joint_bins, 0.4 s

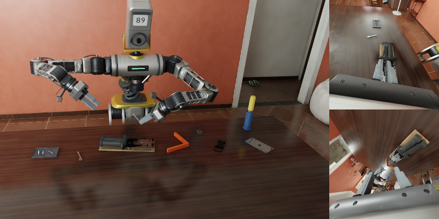R joints 110 85 -100 116 129 -61 80, 398 -240 262, 25 71 -66, -72 -32 -61, 56. L joints 70 30 -69 91 114 -70 -60, 425 -21 179, -25 -74 -62, -93 36 -5, 9. Torso joints 350. Base. Camera 1597 -203 823, -87 22 -44, 22 98 5

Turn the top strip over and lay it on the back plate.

119 120 126 115 104 110 79 130 147 123 102 138 90 116 169 0 128 128 128 128
